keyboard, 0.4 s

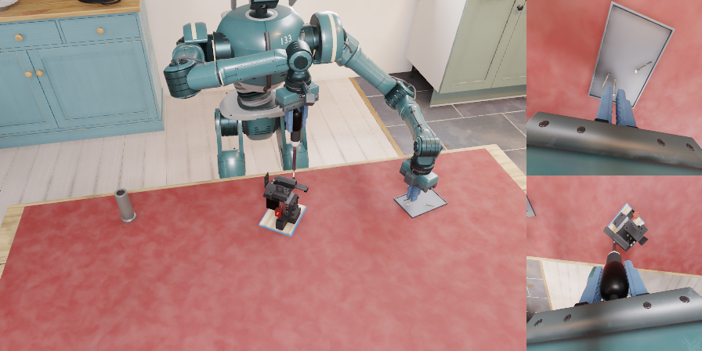R 83 702 975, 0 100 0, -87 0 -50, 34. L 472 988 969, 1 100 1, 51 0 -86, 8. Base. Camera 1029, -1 68 74, 100 1 0

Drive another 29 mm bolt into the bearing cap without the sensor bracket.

R> x34 L> f9 e1
